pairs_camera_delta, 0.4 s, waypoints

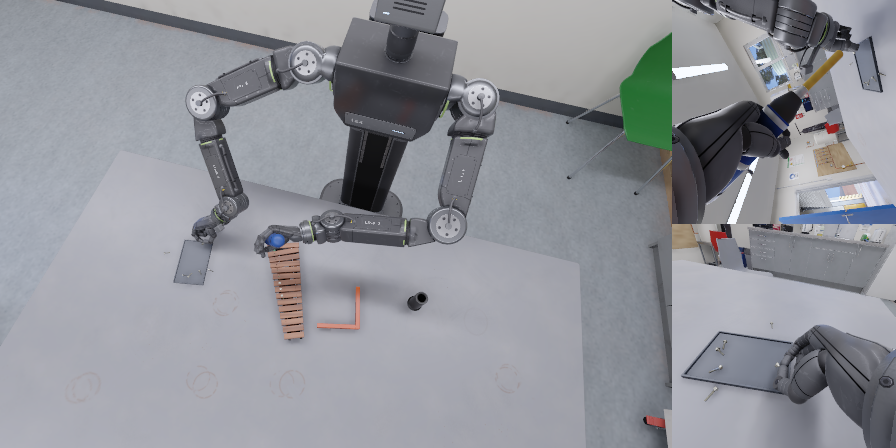R -436 64 1159, -18 82 54, -96 -27 9, 0, tips 15 34 89, 16 45 90, 5 38 55, -8 35 49, -18 34 45. L -196 78 936, -64 76 -10, 76 65 5, 0, tips 14 -48 101, 18 -59 104, 4 -33 103, -10 -49 102, -23 -48 91. Base. Camera 1137, 5 -40 -92

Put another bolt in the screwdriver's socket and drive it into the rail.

R: position x=+55 y=-4 z=-5 rotation rx=-13.1 ry=-5.6 rz=-13.7 thumb thumb_x=+0 thumb_y=+1 thumb_z=+0 index index_x=+0 index_y=-1 index_z=-1 middle middle_x=+0 middle_y=+0 middle_z=+0 ring ring_x=+0 ring_y=+0 ring_z=+0 little little_x=+1 little_y=+0 little_z=+1 | L: position x=+0 y=+0 z=+0 rotation rx=+0.2 ry=+0.2 rz=-0.1 thumb thumb_x=-1 thumb_y=-11 thumb_z=-6 index index_x=+0 index_y=+3 index_z=+0 middle middle_x=+1 middle_y=+4 middle_z=-2 little little_x=+0 little_y=+0 little_z=+0 | base forward=+0 left=+0 turn_left=+0.0
